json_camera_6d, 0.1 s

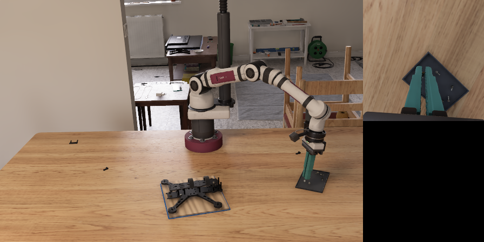R 448 193 1492, -8 93 35, -19 -36 91, 6. Camera 830, -6 -92 -38
{"arm": {"position": [0.448, 0.193, 1.492], "rotation": [-0.979, -0.004, -0.202, -0.187, -0.361, 0.914], "gripper": 0.006}}

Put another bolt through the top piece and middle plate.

{"arm": {"position": [0.397, 0.193, 1.485], "rotation": [-0.960, -0.175, -0.219, -0.144, -0.361, 0.921], "gripper": 0.000}}
